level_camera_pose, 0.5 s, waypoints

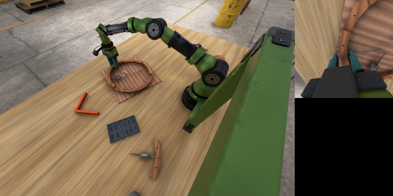R -238 494 614, 1 100 0, 84 0 -55, 38. Camera 534, 0 83 55, 100 0 0
R441623404501600500584500445038

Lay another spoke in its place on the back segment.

R456614404501600499581498441043
